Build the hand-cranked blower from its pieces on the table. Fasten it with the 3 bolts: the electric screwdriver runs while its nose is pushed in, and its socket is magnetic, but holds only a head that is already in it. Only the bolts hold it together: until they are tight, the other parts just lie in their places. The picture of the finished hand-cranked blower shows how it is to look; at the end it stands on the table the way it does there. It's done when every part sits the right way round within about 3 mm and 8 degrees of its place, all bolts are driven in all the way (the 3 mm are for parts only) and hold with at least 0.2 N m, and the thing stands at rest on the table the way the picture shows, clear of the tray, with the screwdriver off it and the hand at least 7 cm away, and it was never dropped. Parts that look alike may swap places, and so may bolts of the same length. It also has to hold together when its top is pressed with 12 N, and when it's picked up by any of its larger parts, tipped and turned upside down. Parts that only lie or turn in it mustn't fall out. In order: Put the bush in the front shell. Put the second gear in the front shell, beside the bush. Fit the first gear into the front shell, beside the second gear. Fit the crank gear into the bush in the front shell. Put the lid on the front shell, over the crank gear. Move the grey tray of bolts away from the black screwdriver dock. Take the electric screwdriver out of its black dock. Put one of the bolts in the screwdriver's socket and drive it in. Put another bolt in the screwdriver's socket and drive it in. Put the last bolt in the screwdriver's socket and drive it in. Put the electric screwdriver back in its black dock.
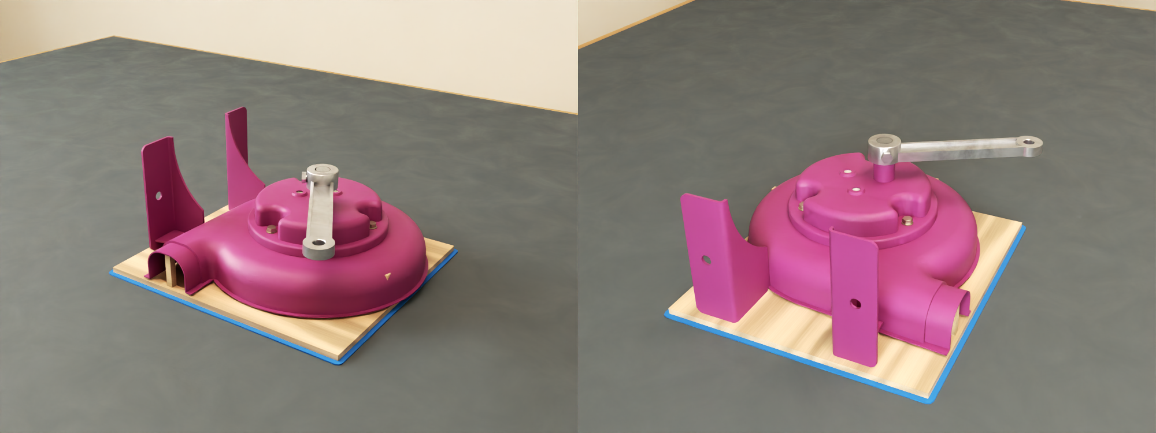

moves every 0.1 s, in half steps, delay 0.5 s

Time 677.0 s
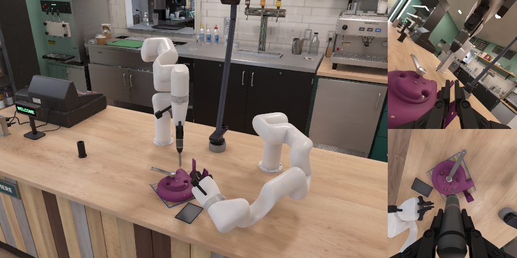C526 R480669584499600498496502600032e457598689 L502703557460477588566425510008e610678552

L500502500536520422500
R500498500 L501498497525514441500
L504502500515510460500
L504494503500506479500
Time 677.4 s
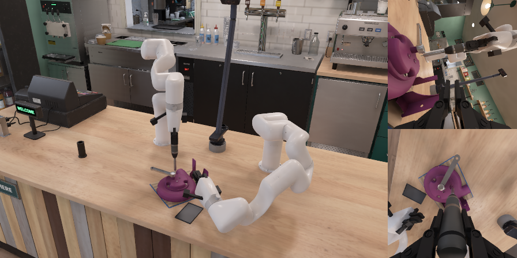C526 R477679587499600499496501600032e457598691 L502703557460476588507403477008e606670552

L509492500484502488500
L515490499474500489500
L520486496468500487500
L521488498467500486500
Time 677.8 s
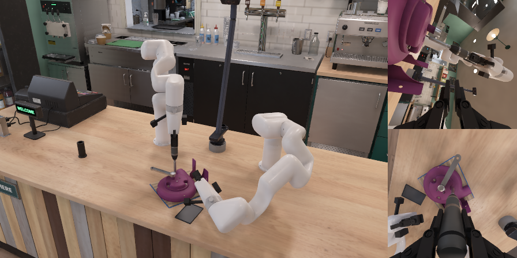C526 R477679587498600499496501600032e457598691 L502703557460477589461417461008e603665552

L523486497465500485500
L523486497465500485500
L521486498465500485500
L522488499465500485500
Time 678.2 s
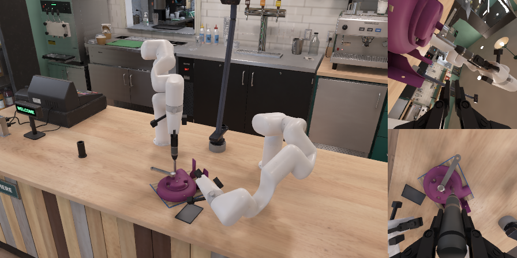C526 R477679587498600499496501600032e457598691 L505701556459496591452416475008e606653554

L522486499465500485500
L523486497464500483500e507432551
L524490498466500484500
L525488496466500484500
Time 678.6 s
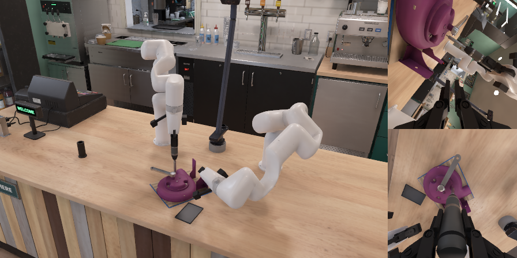C526 R477679587499600499496501600032e457598691 L510698556460524588443418496008e608637561

L523488497466502484500
L522486495464500483500
L522486495465500485500
L520486496467500486500
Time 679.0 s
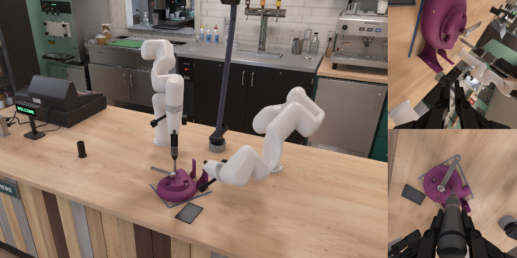C526 R477679587499600499496501600032e457598691 L515696555464550578434427516008e610622572

L522486495466500484500
L522486495465500485500
L520484494465502485500
L520484496466500484500
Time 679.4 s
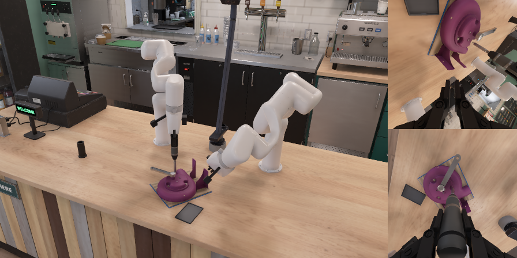C526 R477679587499600499496501600032e457598691 L520693554471573562426442534008e607609587

L523484497466500484500
L523484497466500484500
L524484494466500484500
L522484495466500484500
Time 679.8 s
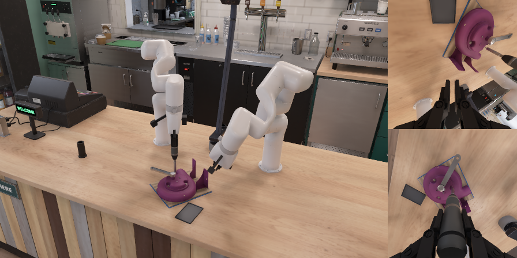C526 R477679587499600499496501600032e457598691 L525690553481589541420461546008e600601606

L520486496470500486500
L514488497476500490500
L510494497486500494500
hold
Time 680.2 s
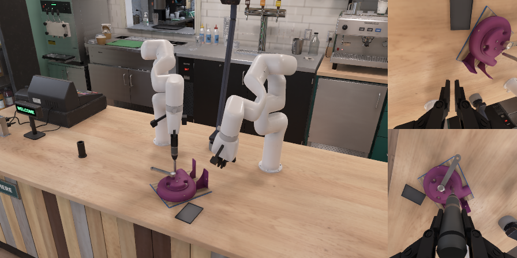C526 R477679587499600499496501600032e457598691 L530686552492598518417484553008e588600630

L502498499
hold
hold
hold
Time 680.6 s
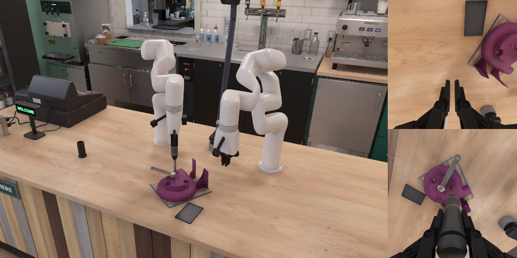C526 R477679587498600499496501600032e457598691 L533684551499600500416499555008e583603644

hold
hold
hold
hold
hold
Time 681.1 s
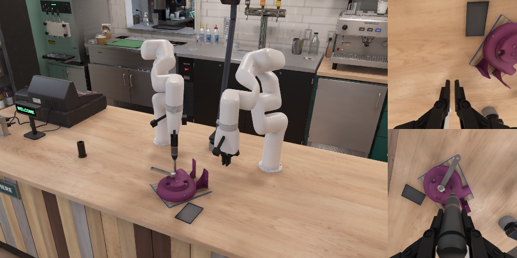C526 R477679587498600499496501600032e457598691 L533684551500600500416500555008e583603644

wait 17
R500504500
R500512500
R502514499
R501510497
hold
hold
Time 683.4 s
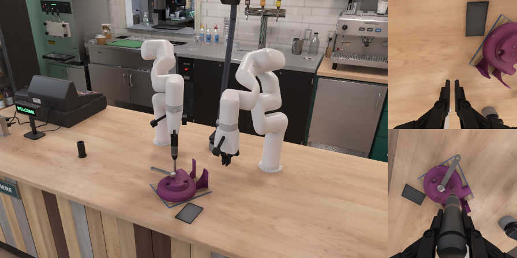C526 R477679587498600499496501600032e457598691 L533684551500600500416500555008e583603644

hold
hold
hold
hold
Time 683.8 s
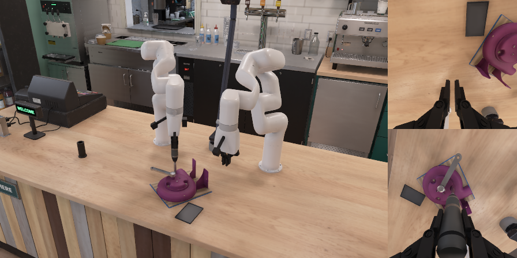C526 R477682587498600499496501600032e457598690 L533684551500600500416500555008e583603644

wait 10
R502500499
hold
hold
R499496498
hold
hold
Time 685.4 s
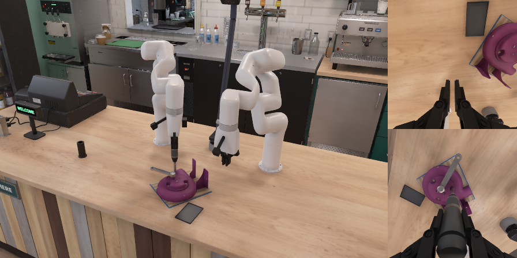C526 R477682587498600499496501600032e457598690 L533684551500600500416500555008e583603644

hold
hold
hold
hold
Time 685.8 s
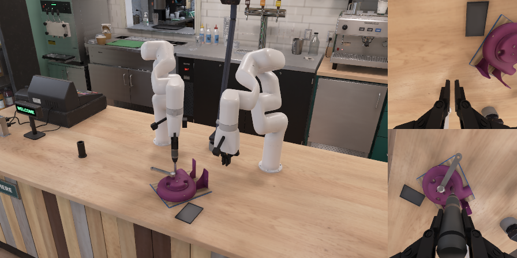C526 R477682586498600499496501600032e457598690 L533684551500600500416500555008e583603644

hold
hold
hold
R501498502498500501500
R500498504
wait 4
